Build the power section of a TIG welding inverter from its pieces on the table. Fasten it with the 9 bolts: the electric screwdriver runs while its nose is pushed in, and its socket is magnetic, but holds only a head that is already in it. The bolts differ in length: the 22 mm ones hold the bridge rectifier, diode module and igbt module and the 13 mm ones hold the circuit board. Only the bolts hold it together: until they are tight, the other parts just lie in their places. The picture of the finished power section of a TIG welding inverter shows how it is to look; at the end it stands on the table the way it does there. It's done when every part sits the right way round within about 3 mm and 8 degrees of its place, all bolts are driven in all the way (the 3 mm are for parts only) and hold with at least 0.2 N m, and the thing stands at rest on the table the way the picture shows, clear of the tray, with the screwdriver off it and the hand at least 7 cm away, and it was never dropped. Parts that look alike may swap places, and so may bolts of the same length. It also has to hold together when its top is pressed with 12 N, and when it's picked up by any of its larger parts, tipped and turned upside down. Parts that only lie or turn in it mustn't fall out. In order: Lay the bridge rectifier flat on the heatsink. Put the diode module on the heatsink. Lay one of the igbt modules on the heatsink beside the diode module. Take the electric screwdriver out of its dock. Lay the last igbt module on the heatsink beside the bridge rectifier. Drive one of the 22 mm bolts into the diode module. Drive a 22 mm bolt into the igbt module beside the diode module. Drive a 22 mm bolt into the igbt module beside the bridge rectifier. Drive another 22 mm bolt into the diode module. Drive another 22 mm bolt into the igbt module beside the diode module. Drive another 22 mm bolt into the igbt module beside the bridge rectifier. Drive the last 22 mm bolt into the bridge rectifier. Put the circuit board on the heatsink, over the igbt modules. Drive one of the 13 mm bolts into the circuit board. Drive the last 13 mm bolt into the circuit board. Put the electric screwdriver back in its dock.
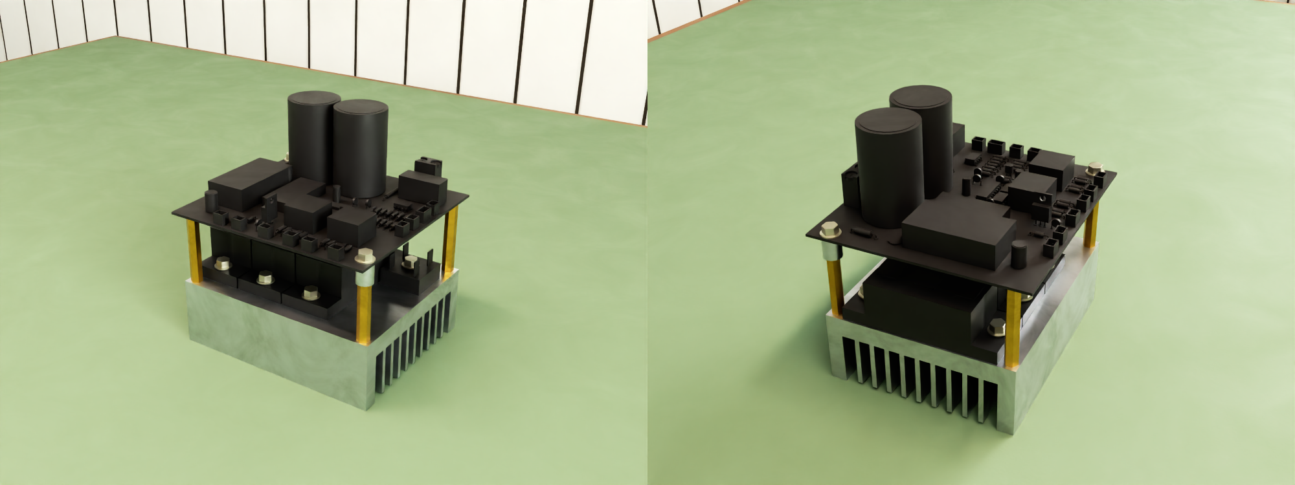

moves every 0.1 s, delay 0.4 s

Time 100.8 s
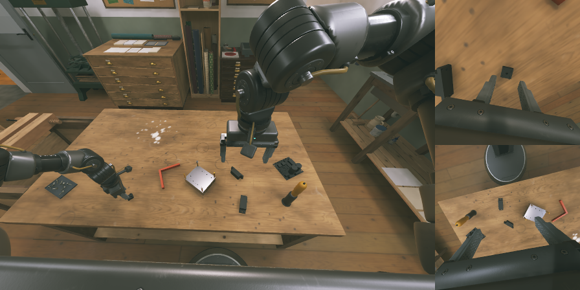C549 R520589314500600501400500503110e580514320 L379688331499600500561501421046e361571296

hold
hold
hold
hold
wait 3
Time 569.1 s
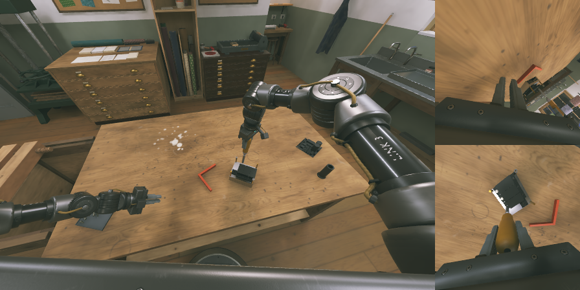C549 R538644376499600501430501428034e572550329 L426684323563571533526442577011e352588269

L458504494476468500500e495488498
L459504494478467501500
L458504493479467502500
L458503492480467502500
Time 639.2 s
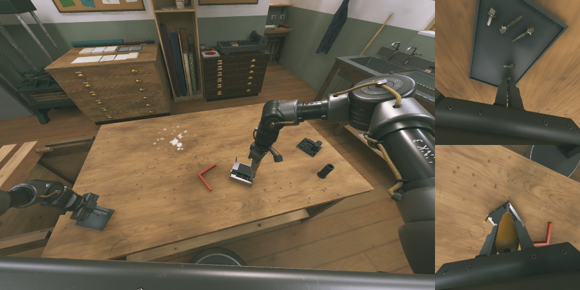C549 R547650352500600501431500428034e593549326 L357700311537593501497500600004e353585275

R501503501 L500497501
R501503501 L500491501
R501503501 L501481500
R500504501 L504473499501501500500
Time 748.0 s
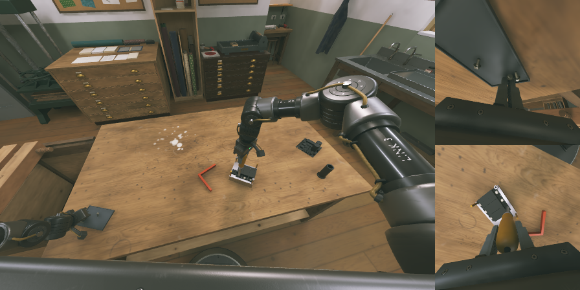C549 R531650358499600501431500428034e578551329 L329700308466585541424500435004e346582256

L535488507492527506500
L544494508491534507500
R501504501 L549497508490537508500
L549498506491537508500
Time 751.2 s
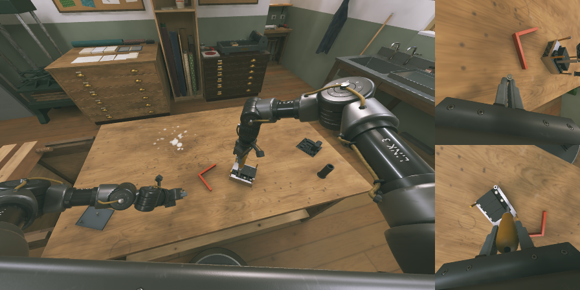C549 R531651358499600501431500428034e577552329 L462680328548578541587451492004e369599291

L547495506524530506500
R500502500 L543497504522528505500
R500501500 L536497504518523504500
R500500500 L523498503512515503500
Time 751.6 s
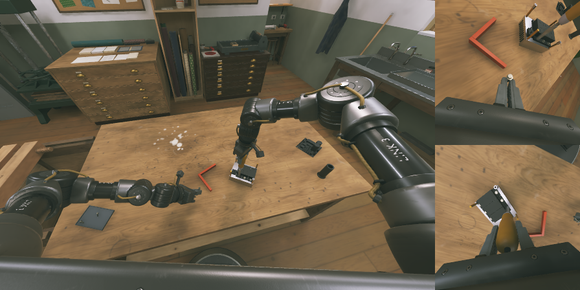C549 R531651358499600501430500428034e577551329 L480679331558572538576469443004e380603300

R500499499 L511499501
R500499499 L503500500502502500500
L500500500
L500500500500500500500
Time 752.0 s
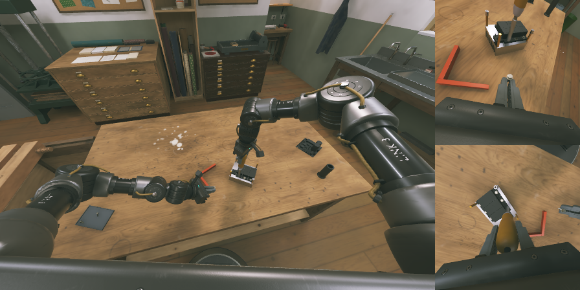C549 R531651358499600501430500428034e577551329 L497677333567566534550495413004e391606306

hold
hold
hold
hold
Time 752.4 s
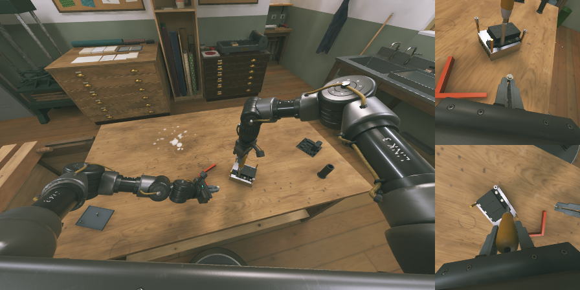C549 R531651358499600501430500428034e577551329 L500677333568565534544500410004e394606307

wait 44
R500498500
R499497500
R499495500
R500493500
R500491499
R500493499
R500495500
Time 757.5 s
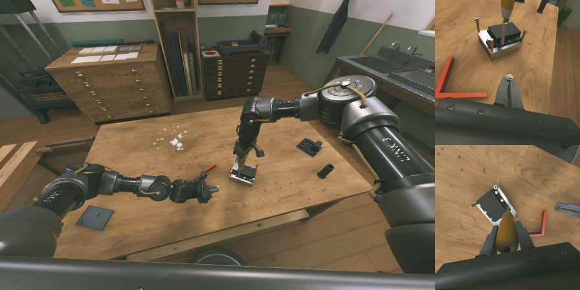C549 R531650358499600501430500428034e577551329 L500677333568565534544500410004e394606307

R499494500
R497491498
R489485491
R480480484
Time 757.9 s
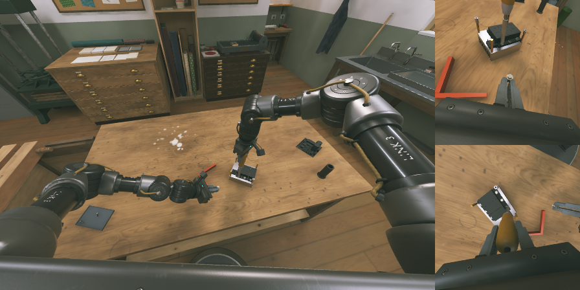C549 R531648358499600501430500428034e577549329 L500677333568565534544500410004e394606307

R468475475e484483500
R460472470
R456471467
R456472467
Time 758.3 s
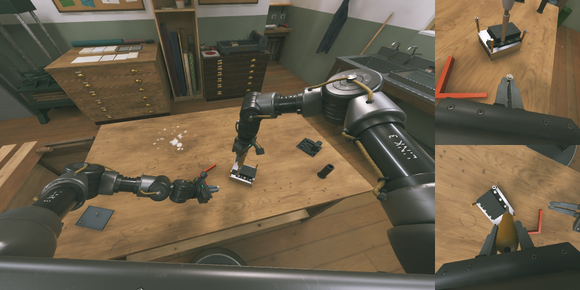C549 R528644356499600501430500428034e577547328 L500677333568565534544500410004e394606307

R461475469e471483497
R467478473 Le501497503
R475483479
R483489486e485489497
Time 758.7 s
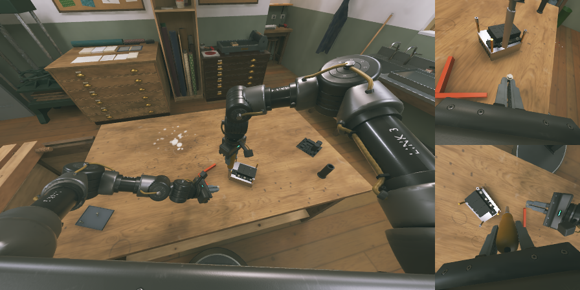C549 R513633345499600501430500428034e569541329 L500677333568565534544500410004e394606307

R492495492
R497497497
hold
hold
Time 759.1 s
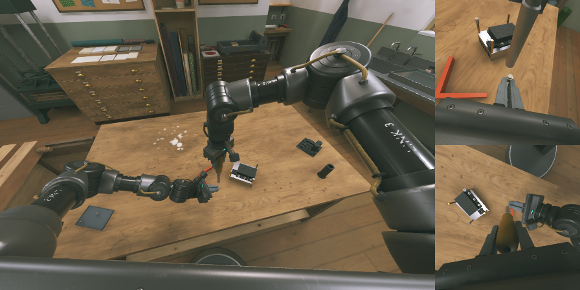C549 R501626335499600501430500428034e559535328 L500677333568565534544500410004e394605308

hold
hold
hold
hold
hold
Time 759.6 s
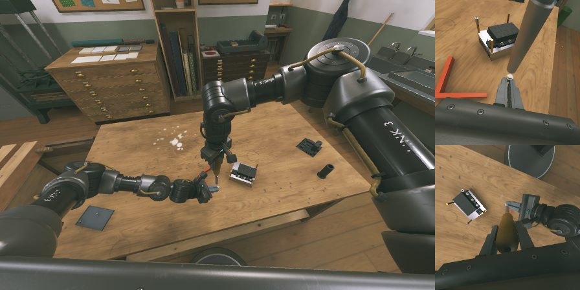C549 R499625334499600501430500428034e556533327 L500677333568565534544500410004e394605308

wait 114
R501502500
R503506500
R504511499
R504514499
R502513499
R501509499
R500505499 L499499499
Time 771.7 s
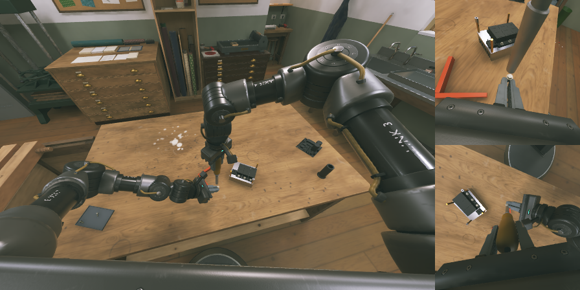C549 R500626334499600501430500428034e557534327 L500677333568565534544500410004e394605308

R500503499
R500502499500499500500 L500499500
R500501500500497500500
R500500500500490500500e499496499
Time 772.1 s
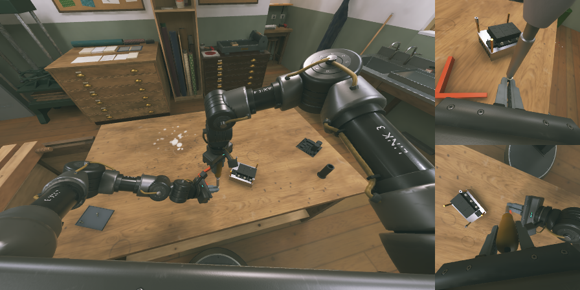C549 R501631333499600501430500428034e557538328 L500677333568565534544500410004e394605308

R500500499500483500500
R500500498500477500500
R501500499500475500500
R501500499500475500500e498493499
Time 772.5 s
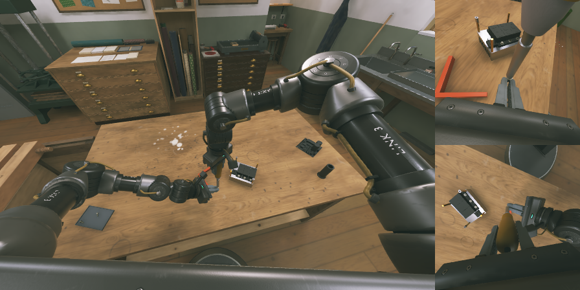C549 R501633333499600501432500427034e557539328 L500677333568565534544500410004e394605308

R501500499500475500500
R501500499500474500500
R500501499500474500500
R500499499500474500500
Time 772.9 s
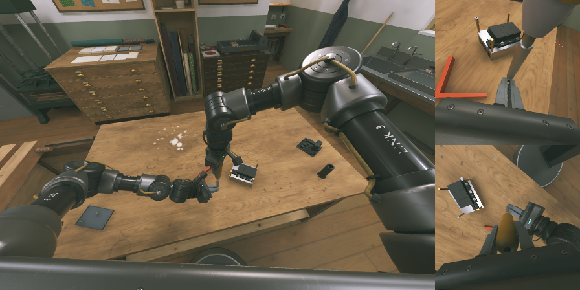C549 R501632333499600501455500411034e557537328 L500677333568565534544500410004e394605308

R500499499500475500500
R500498499500475499500e494491497
R500498499500474499500
R500498499500475499500
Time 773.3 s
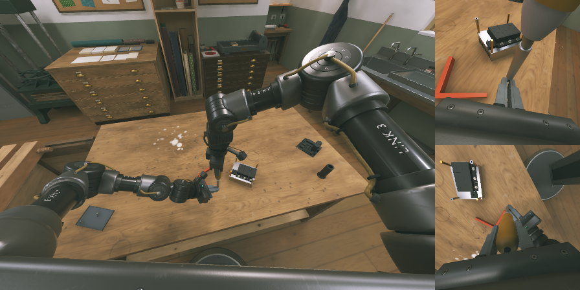C549 R501633333498600500488500401034e556535327 L500677333568565534544500410002e394605308

R500499500500478500500
R501500500499484500500
R501500500500491499500
R500500499499496499500
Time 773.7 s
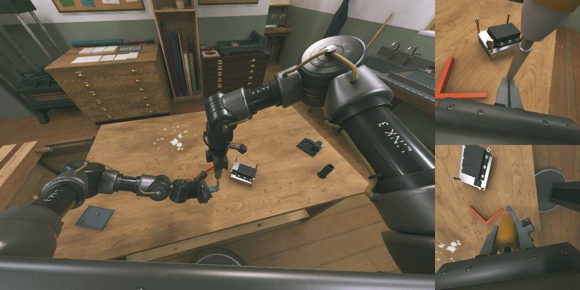C549 R501633333499600500524500403034e554532326 L500677333568565534544500410003e394605308

hold
R500500499
R501500499500500500500
hold
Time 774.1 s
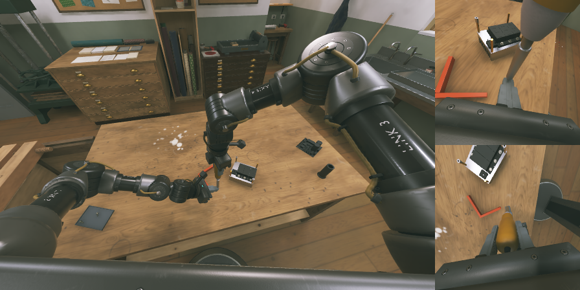C549 R501633333499600500546501411034e554531326 L500677333568565534544500410000e394605308

hold
hold
hold
hold
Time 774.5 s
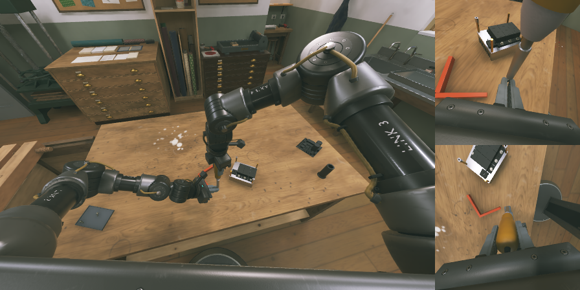C549 R501633333499600500547500412034e554531326 L500677333568565533544500410004e394605308

hold
hold
hold
hold
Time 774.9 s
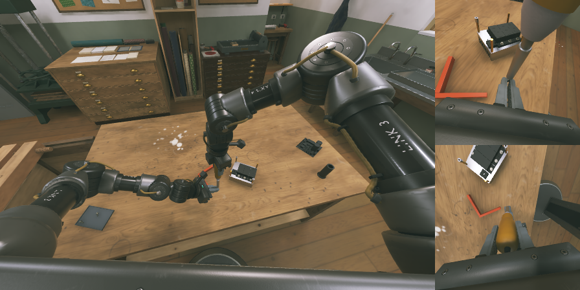C549 R501633333499600500547500412034e554531326 L500677333568565533544500410004e394605308

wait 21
L500500500500500500515
L500500500500500500507
L500500499
hold
hold
hold
L499499499
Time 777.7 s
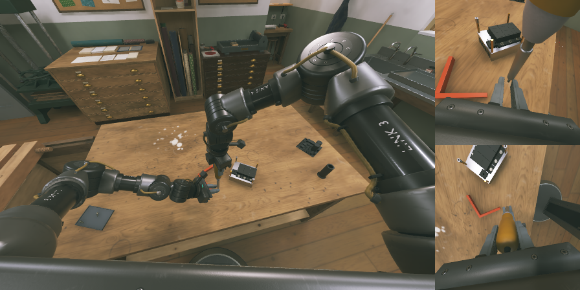C549 R501633333499600499547500412034e554531326 L500677333568565534544500410019e394605308

L498498499
R500498500 L495494497
R500496500500501500500 L490490495
R501491502500504500500 L485485493
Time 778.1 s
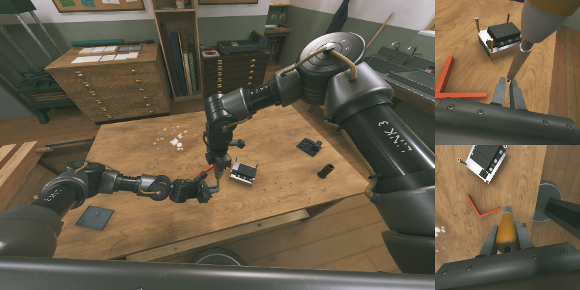C549 R501633333499600499547500412034e554531326 L500677333568565534544500410011e394605308

R505484507500509500500 L480480491
R510479513501516500500e513486497 L478477489
R518476522501524500500 L477477488
R525478529500531500500 L479480489
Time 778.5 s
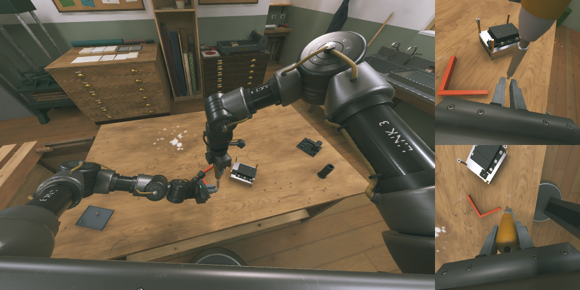C549 R501633333499600499546500411034e554531326 L497674331568565533544500410011e392604308

R531485537500535500500 L484484492
R533494541500536500500e522504502 L490490496
R532503543500537500500 L496496498
R529512540500537500500
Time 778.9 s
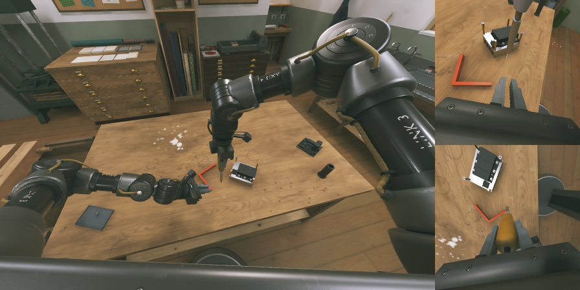C549 R506624339499600500522500403034e559526325 L489665327568565534544500410011e382598305

R523523531501536500500
R516531523501532500500
R510535515501527500500e499529505
R506533509500520500500
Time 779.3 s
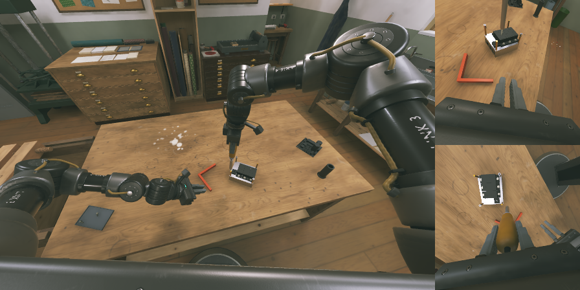C549 R518623355499600500472500404034e567528326 L485662326568565534544500410011e376594302

R503523504500511500500
R500512502500505500500
R500504500
hold
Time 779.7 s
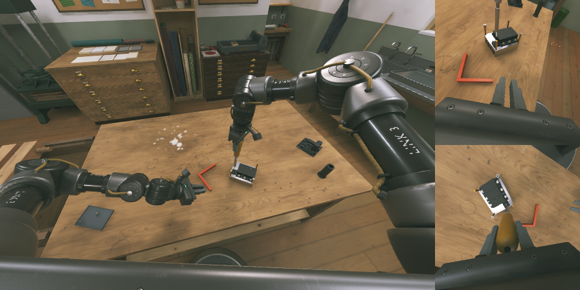C549 R524635364499600501436500424034e569539328 L485662325568565533544500410011e376594302

hold
hold
hold
hold
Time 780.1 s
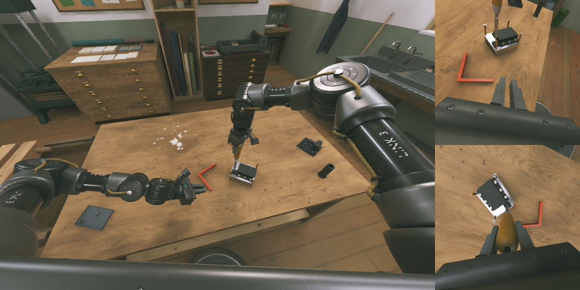C549 R525640365499600501430500428034e569544329 L485661326568565534544500410011e376594303

hold
hold
hold
hold
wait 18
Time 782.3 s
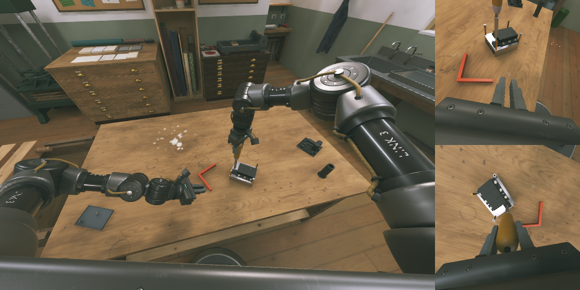C549 R525640365499600501430500428034e569544329 L485661326568565533544500410011e377594303

hold
hold
hold
hold
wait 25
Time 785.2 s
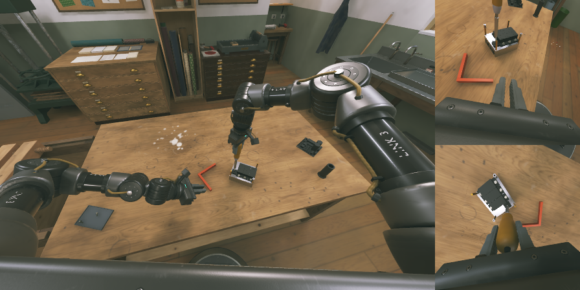C549 R525640365499600501430500428034e569544329 L485661326568565533544500410011e377594303

hold
hold
hold
hold
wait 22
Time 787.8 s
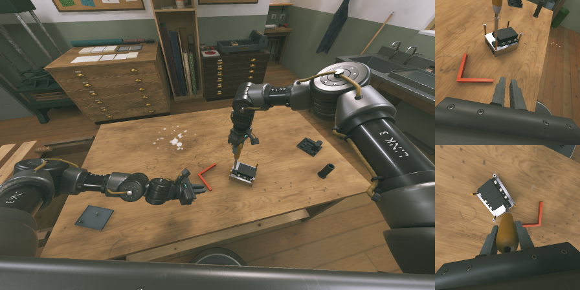C549 R525640365499600501430500428034e569544329 L485661326568565533544500410011e377594303

hold
hold
hold
hold
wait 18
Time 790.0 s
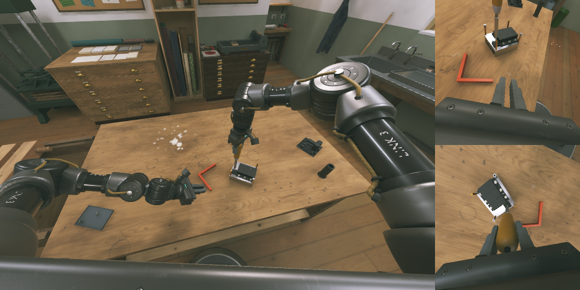C549 R525640365499600501430500428034e569544329 L485661326568565533544500410011e377594303

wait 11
R500501500
R500503500
R500504500
R500504500
R500504500
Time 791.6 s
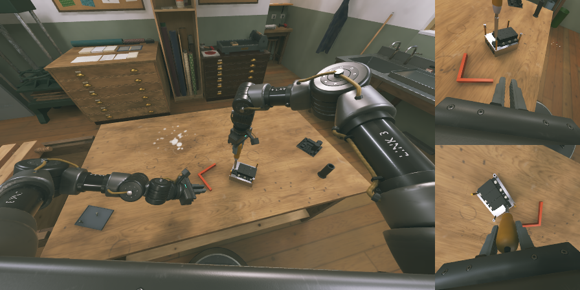C549 R525640365499600501430500428034e569544329 L485661326568565533544500410011e377594303

R500504499
R500504499
R500504499
R500506499
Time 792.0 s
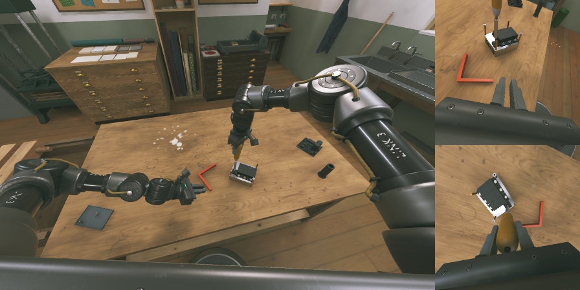C549 R525642365499600501430500428034e568545329 L485661326568565533544500410011e377594303

R500498500
R500497500
hold
hold
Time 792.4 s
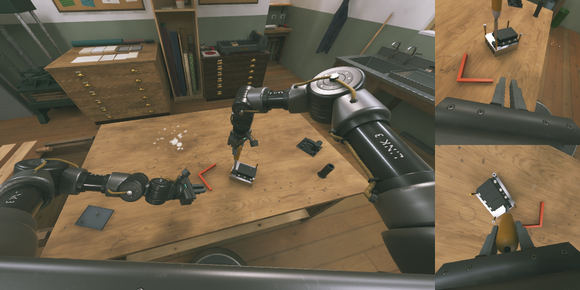C549 R525643365499600501430500428034e568547330 L485661326568565534544500410011e377594303

hold
hold
hold
hold
